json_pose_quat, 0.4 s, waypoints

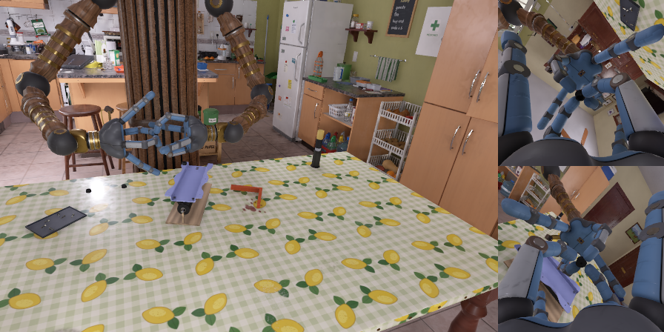R 546 -115 1030, 0 100 0, 100 0 0, 27, tips 0 -23 163, 140 0 163, 0 24 163, -139 0 163. L 547 -126 1030, -1 -100 2, 1 -2 -100, 14, tips 0 17 163, 132 0 169, 0 -18 162, -138 0 164. Base. Camera 1577 -231 1394, -83 37 -42, 38 92 6
{"right": {"position": [0.546, -0.115, 1.030], "rotation": [0.500, -0.502, -0.499, -0.500], "gripper": 0.027, "thumb": [0.000, -0.023, 0.163], "index": [0.140, 0.000, 0.163], "middle": [0.000, 0.024, 0.163], "ring": [-0.139, 0.000, 0.163]}, "left": {"position": [0.547, -0.126, 1.030], "rotation": [0.001, -0.005, -0.701, 0.714], "gripper": 0.014, "thumb": [0.000, 0.017, 0.163], "index": [0.132, 0.000, 0.169], "middle": [0.000, -0.018, 0.162], "ring": [-0.138, 0.000, 0.164]}, "base": [0.000, 0.000, 0.000]}

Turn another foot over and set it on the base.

{"right": {"position": [0.546, -0.117, 1.030], "gripper": 0.028, "thumb": [0.000, -0.024, 0.163], "index": [0.145, 0.000, 0.158], "ring": [-0.145, 0.000, 0.158]}, "left": {"position": [0.548, -0.117, 1.028], "rotation": [0.002, -0.005, -0.705, 0.709], "gripper": 0.000, "thumb": [0.000, 0.015, 0.162], "index": [0.138, 0.000, 0.163], "middle": [0.000, -0.015, 0.161], "ring": [-0.139, 0.000, 0.164]}}
